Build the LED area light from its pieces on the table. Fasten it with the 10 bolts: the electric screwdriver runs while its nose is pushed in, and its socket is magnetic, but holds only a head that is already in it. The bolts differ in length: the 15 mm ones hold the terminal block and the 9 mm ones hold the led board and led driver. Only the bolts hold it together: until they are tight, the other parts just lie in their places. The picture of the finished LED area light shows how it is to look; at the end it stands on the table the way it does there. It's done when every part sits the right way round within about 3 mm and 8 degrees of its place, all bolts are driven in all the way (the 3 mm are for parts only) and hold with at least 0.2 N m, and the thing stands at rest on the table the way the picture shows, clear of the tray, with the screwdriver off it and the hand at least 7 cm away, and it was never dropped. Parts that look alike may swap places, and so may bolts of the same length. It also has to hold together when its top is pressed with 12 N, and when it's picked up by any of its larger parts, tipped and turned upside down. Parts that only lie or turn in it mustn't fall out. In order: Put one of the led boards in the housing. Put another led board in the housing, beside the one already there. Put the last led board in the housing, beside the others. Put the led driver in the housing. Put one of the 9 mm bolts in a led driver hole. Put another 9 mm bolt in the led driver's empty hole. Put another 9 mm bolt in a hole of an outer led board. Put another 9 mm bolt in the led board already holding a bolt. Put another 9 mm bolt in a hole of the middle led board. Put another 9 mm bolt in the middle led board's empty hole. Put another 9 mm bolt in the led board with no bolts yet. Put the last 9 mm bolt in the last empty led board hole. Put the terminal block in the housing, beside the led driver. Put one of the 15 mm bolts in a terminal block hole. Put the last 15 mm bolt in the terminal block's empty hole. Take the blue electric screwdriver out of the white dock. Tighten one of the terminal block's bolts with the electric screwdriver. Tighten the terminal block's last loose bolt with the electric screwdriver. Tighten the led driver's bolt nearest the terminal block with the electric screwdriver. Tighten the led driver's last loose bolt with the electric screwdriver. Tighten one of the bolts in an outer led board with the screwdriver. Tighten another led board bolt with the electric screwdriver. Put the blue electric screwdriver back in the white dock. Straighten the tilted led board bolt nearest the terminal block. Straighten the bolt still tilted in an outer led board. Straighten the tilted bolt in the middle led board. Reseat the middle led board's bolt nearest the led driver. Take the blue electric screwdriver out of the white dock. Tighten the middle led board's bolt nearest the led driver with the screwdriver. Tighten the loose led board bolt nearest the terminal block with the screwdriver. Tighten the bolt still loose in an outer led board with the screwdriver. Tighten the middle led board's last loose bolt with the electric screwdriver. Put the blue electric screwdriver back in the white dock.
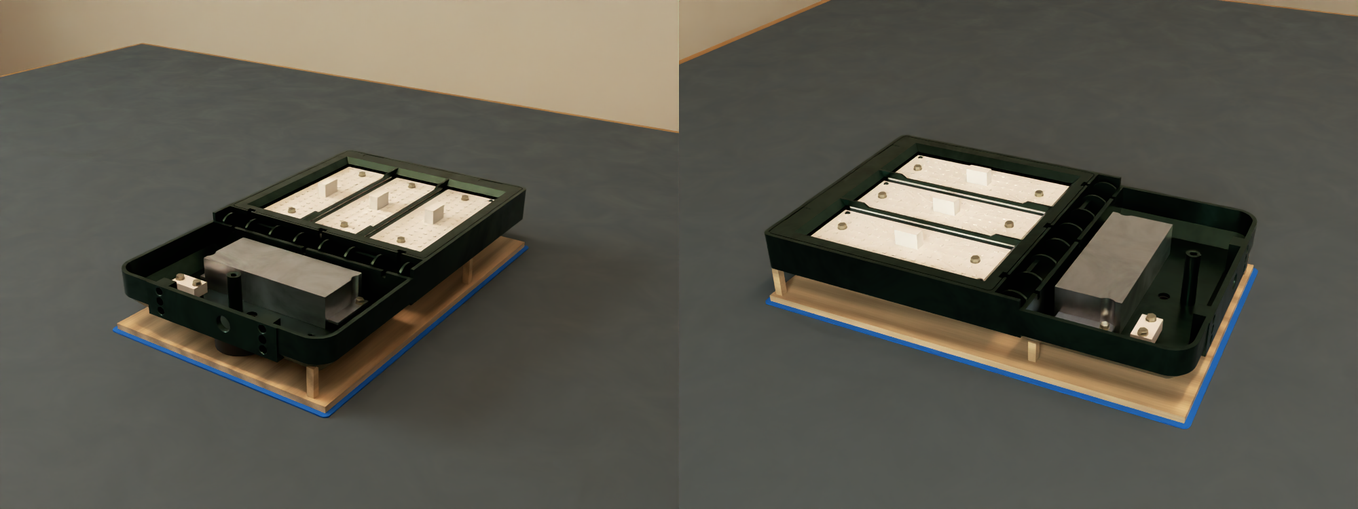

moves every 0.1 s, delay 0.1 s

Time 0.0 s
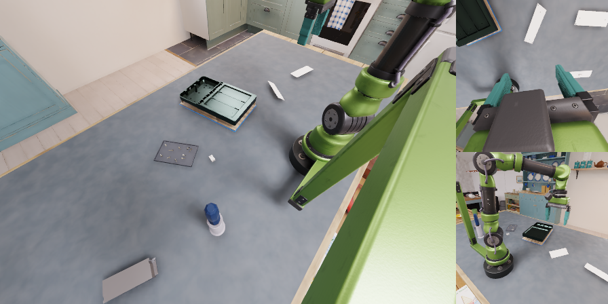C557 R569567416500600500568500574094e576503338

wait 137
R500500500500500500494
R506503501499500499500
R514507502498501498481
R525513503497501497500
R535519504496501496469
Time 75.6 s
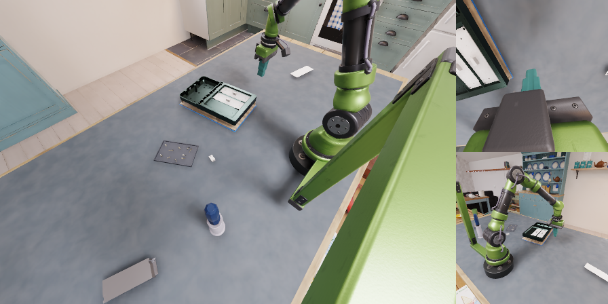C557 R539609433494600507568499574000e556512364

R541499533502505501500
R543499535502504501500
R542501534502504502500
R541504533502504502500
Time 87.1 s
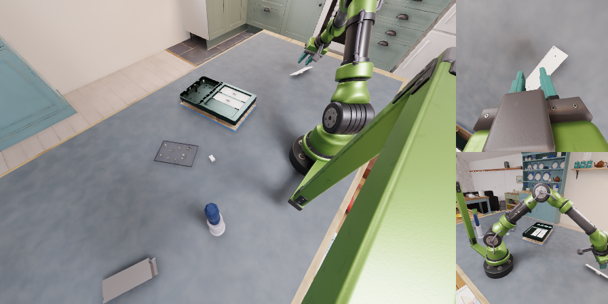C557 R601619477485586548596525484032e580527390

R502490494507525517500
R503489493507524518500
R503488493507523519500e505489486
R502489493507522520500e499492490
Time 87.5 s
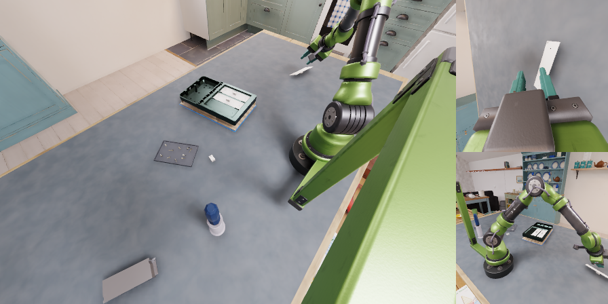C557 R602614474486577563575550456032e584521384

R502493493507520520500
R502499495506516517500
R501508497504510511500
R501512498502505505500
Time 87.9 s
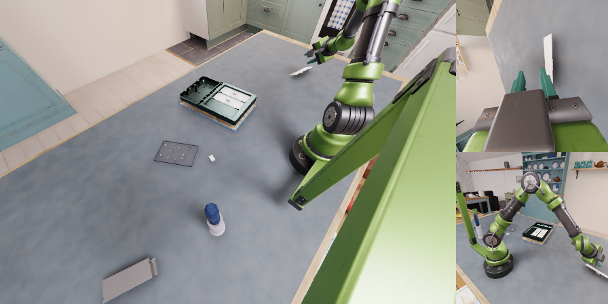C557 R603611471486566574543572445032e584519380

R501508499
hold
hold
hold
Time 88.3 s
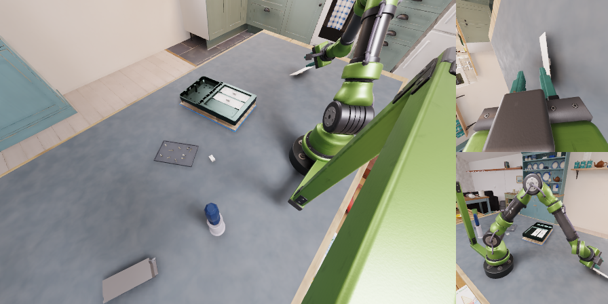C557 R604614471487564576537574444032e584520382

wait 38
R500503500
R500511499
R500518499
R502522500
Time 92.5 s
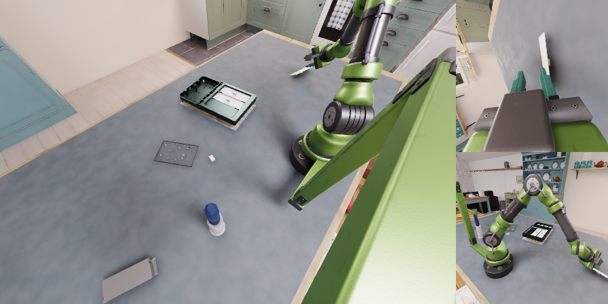C557 R604616471486564576537574444032e585521383

R502521501
R499517503
R495512505
R494509506
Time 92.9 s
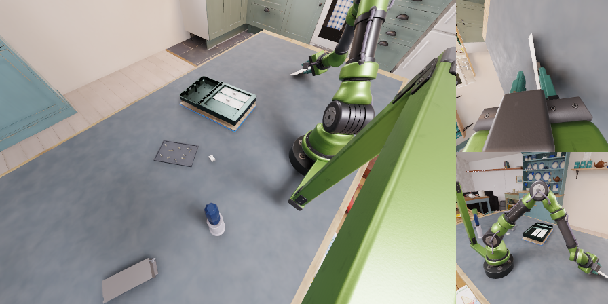C557 R604625471486564576537574444032e585526389

R495507506
hold
hold
R500500500500500500493
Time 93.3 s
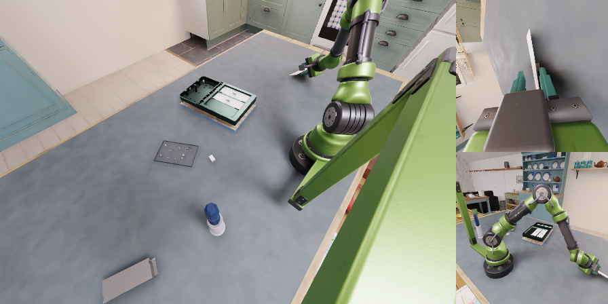C557 R602628473486564576537574444032e584529391

hold
hold
hold
hold
R500500500500500500493
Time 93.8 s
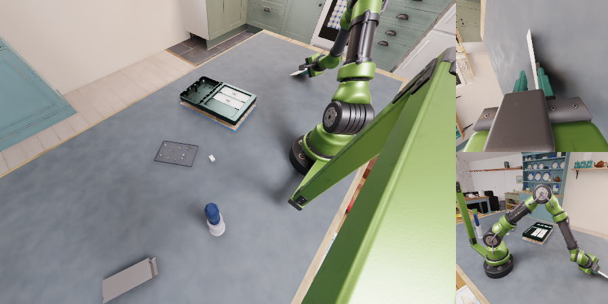C557 R602628473486564576537574444025e584529391

hold
R500500500500500500493
hold
R500500500500500500496
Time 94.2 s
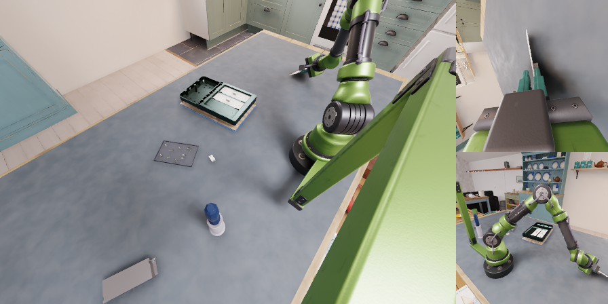C557 R602628473486564576537574444011e584529391

hold
R500500500500500500497
hold
hold
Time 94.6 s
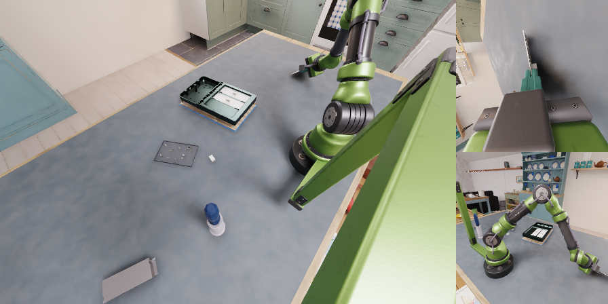C557 R602628473486564576537574444001e584529391

hold
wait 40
R500498500
R499490499500499499500
R496484496500497496500
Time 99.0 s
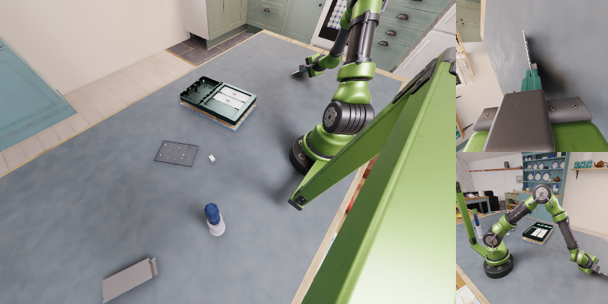C557 R602628473486564576537574444001e584529391

R487485492501491488500
R479489489502486481500
R475493486503482477500
R475495485503481476500
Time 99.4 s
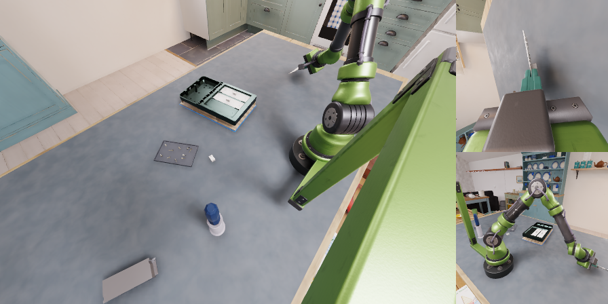C557 R595621470488565575560565453001e576522385

R474495486502480475500
R474494487502480475500
R474495486502480475500
R474496485502479475500
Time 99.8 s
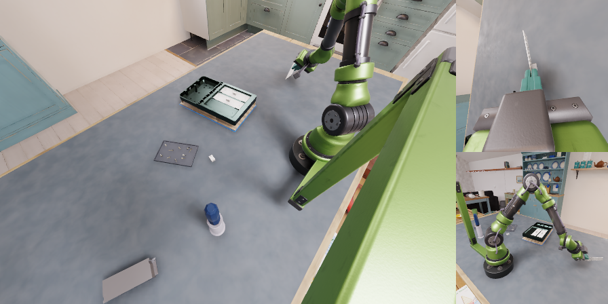C557 R586619464490566574587542474001e568519381

R474497485501479475500
R474497485501479476500
R474497485501479476500
R474497485501479476500
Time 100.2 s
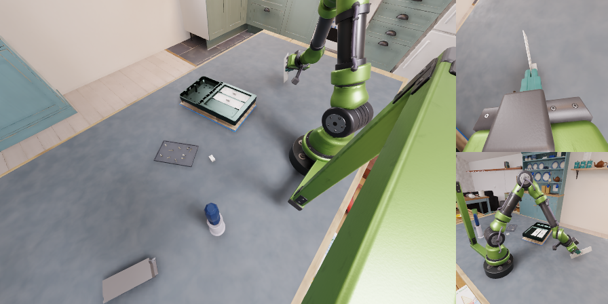C557 R574618458492569572600507504001e558517374

R474499485501479476500e467503480
R474501486501479476500e457510479
R473502487501479476500e452516477
R473502487500479476500e452520474
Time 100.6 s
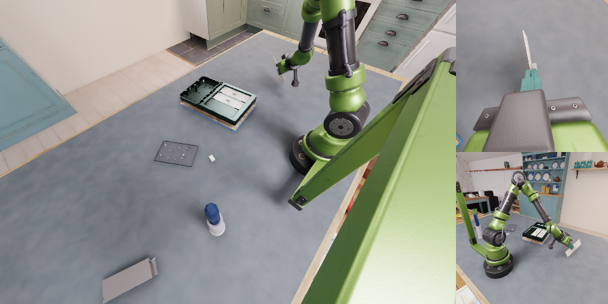C557 R563617452495570571590472534001e543518365

R473502487500479476500e453524471
R473502487500478477500e458526469
R474504486500479478500e463527469
R477507487500482480500e470526474
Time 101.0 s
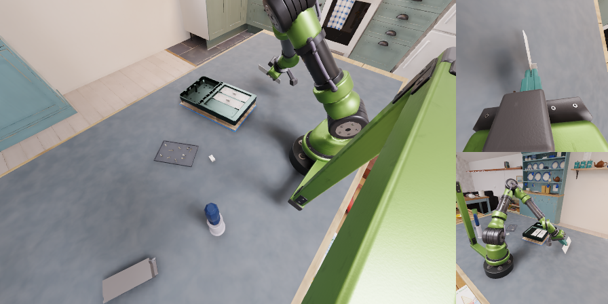C557 R552618446497572569559445559001e524527354

R486514492500488487500
R495518497500494494500e479529497
R499517500500498498500e483528501
R499512500499499499529e488521501
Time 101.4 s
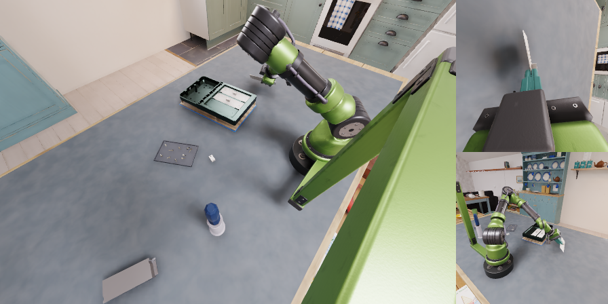C557 R545623443499573569535436568001e512539347

R500506500
hold
hold
hold
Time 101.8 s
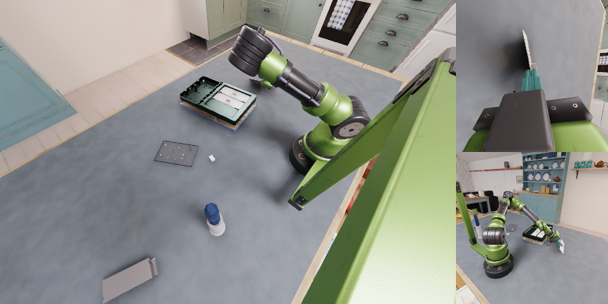C557 R545626443499573568533436569001e509545347

hold
hold
hold
R499501500
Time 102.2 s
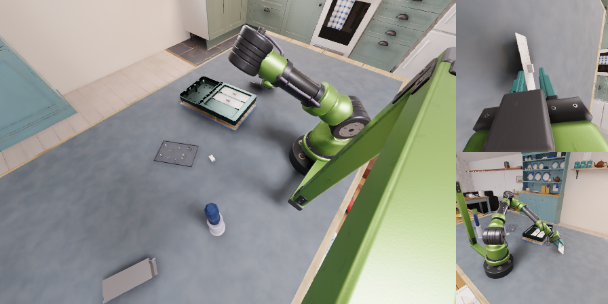C557 R545626443499573568534436569030e509545347

R498504498
R497506495499500501500e495509496
R498507495496500502500
R498507496493500503500e505494509
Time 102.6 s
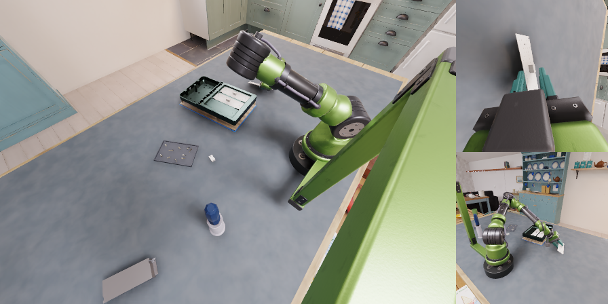C557 R544628441499574567534437570030e508546346

R498506496489500506500
R497503495487500507500
R497501494489500505500
R497501494493500503500
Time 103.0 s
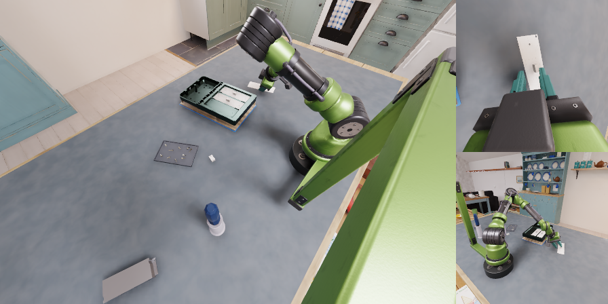C557 R543630439491584554539453579030e515537353

hold
hold
R500500499
hold
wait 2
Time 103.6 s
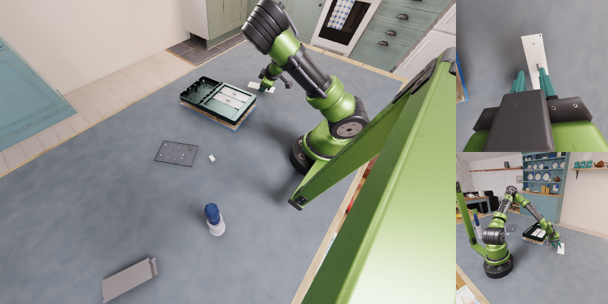C557 R543630438490585551540456580030e516536354

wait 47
R500500501497500500503
R500498504491500499500
R500495507486500498496e509496516
R500493510481501496500e500510519
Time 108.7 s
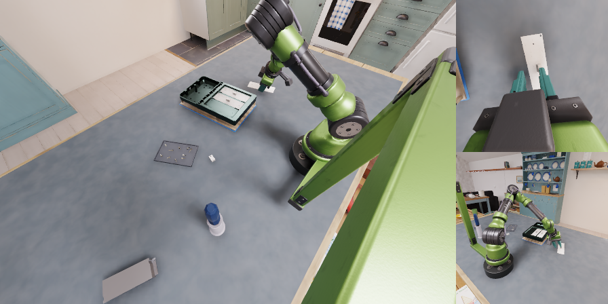C557 R542630439491589544539463584030e518534356

R500493510476501495493
R501496510474501495500
R502500510475502494500
R502508507483501496500
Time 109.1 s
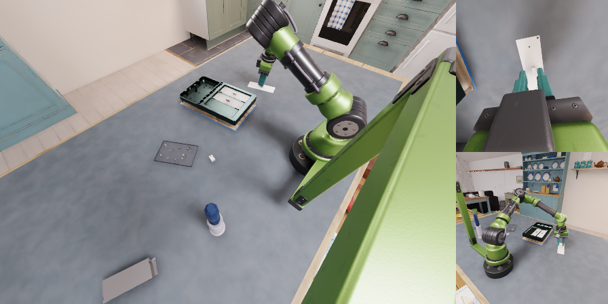C557 R542628444497599511539491591023e520539367

R501514503493500499500
R500514501
R499511501500500500477
R500506500
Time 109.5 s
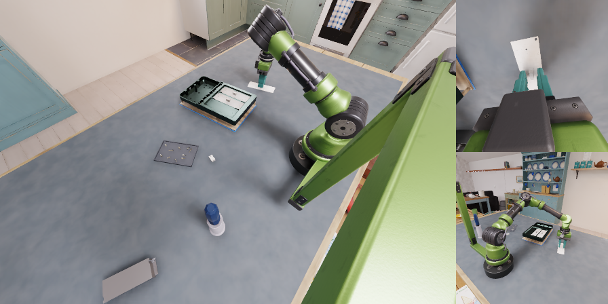C557 R543633445500600500540500592023e522545376

R500502500
hold
hold
hold
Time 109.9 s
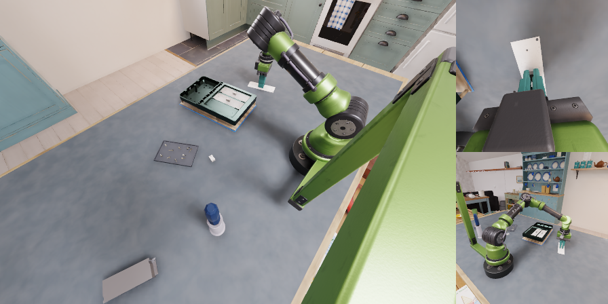C557 R543634445500600500540500592007e522546377

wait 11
R500495500
R499489499
R499487499
R499489499
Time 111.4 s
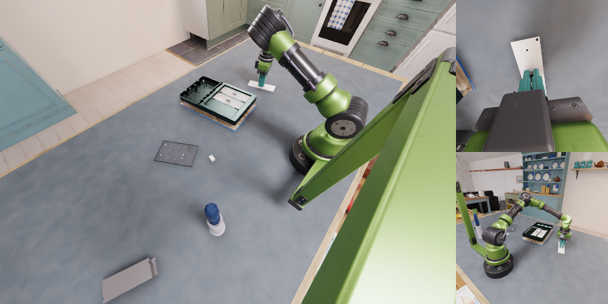C557 R543631445500600500540500592007e522545376

R499493499
hold
hold
hold
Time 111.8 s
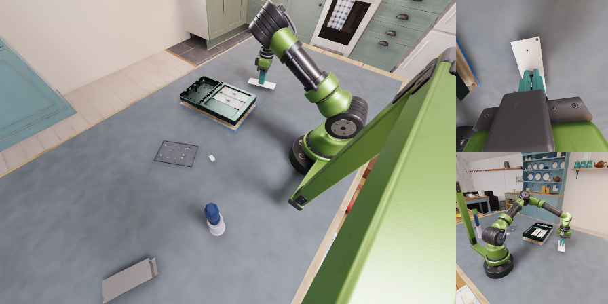C557 R542628445500600500540500592007e523543375

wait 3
Re509490502
Re519480504
Re524477506
Re524479506
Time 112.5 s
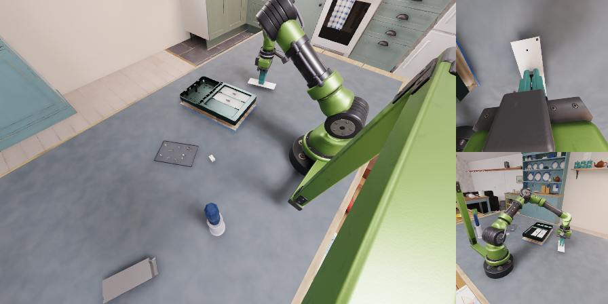C557 R542628445500600500540500592007e527539376

Re525482506
Re525484507
Re525486507
Re524488507
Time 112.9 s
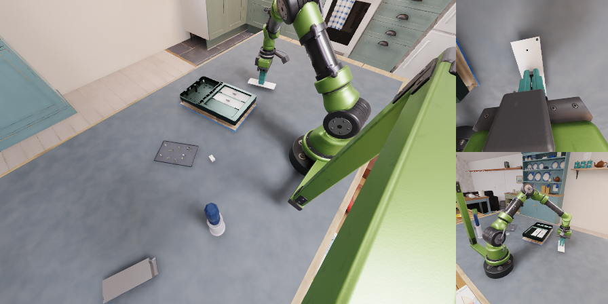C557 R542628445500600500540500592007e537531378

Re524490507
Re523492507
Re523493507
Re523495507
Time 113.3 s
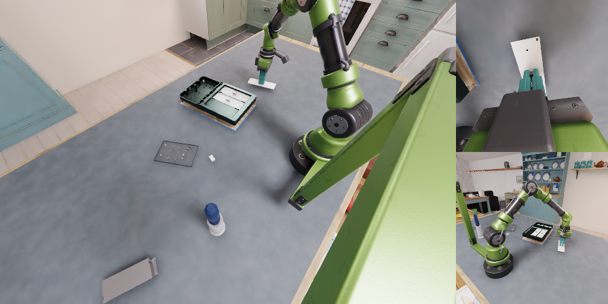C557 R542628445500600500540500592007e547526381

Re523496507
Re519497506
hold
R500500500
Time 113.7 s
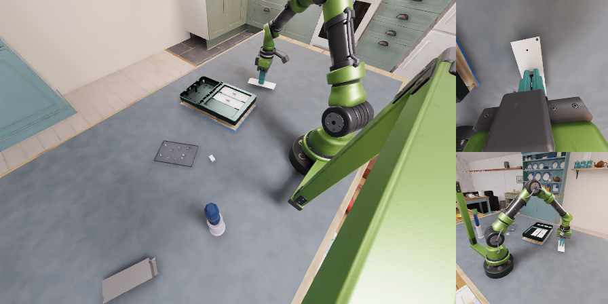C557 R542628445500600500540500592007e557524384

hold
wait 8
R499499500
R496494496
R492488490500501500500
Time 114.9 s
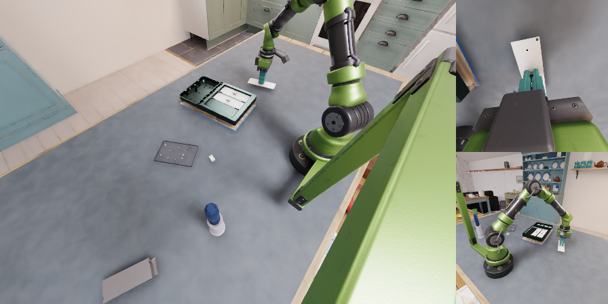C557 R542628444500600500540500592007e557524384

R486480483500502500500
R481474478500502500500
R478471474500502500500
R476472471499503500500
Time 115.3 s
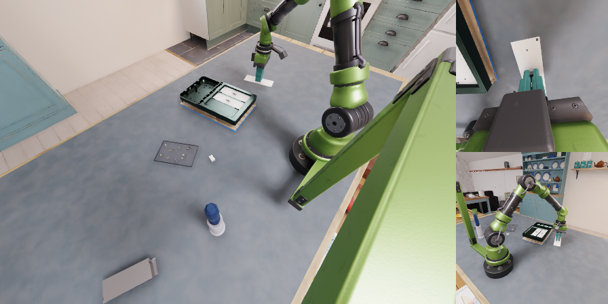C557 R535619437500600501542500591007e556519377

R473475469499503500500
R470478469500503499500
R467483468500503500500
R467489467500503500500
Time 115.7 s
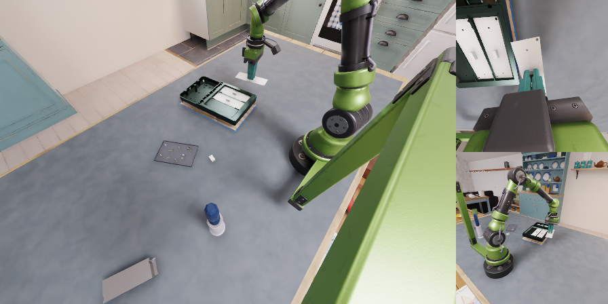C557 R523608424500600501546499589007e555513365

R467496465499503500500
R467501465499504500500
R467504465500504500500
R466505464500503500500
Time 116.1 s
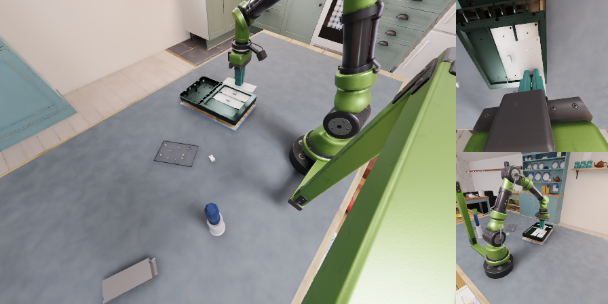C557 R509607409500600500551500586007e553511358

R467508465500503500500
R469512468500503501500
R475515475500502501500
R484516483500502500500
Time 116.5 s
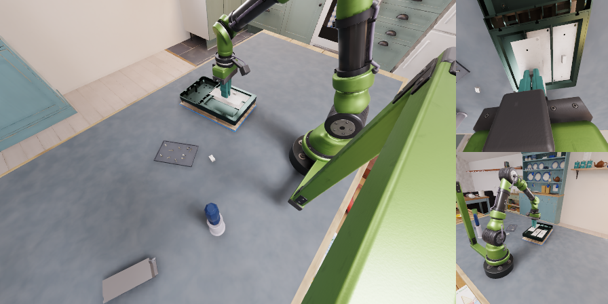C557 R495611395500600500555500584007e547512355

R491516491
R496516497
R499510499
hold
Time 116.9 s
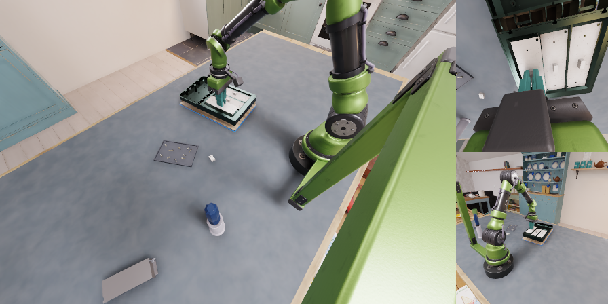C557 R491618392501600500556499583007e542514355

hold
hold
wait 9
R499503500500500501500
R499505500
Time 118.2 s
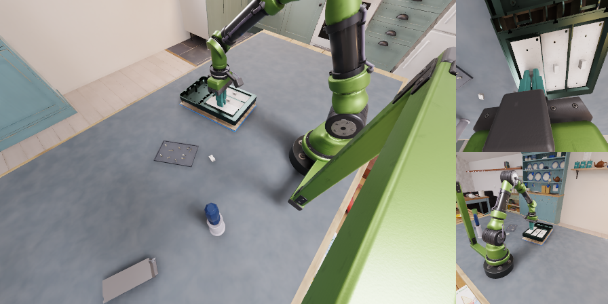C557 R491618392500600500556500583007e542514355

R499506500500500501500
R500505500
R500500500500500500500
hold
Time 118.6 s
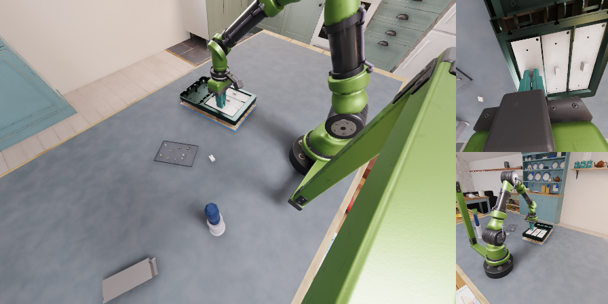C557 R491620392499600501556500583007e542515356

R500499500500500500500
R500500500
hold
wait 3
R500501500
